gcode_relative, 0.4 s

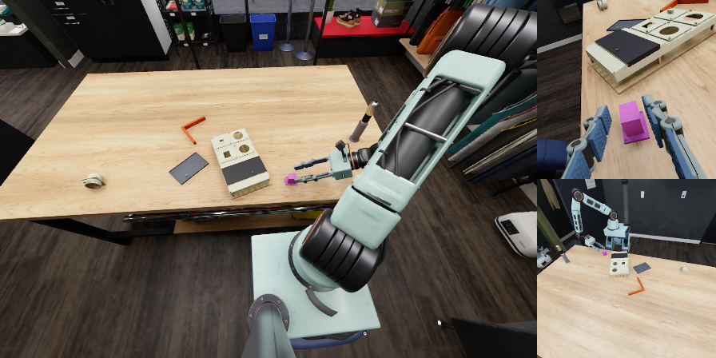R 347 -29 829, 12 88 -46, 99 -13 0, 46. Base. Camera -14 129 1426, 50 -5 -87, -9 -100 0

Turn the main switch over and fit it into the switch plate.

G91 G1 X1.7 Y11.7 Z-29.0 A0.1 B0.0 C-0.5 S45.7
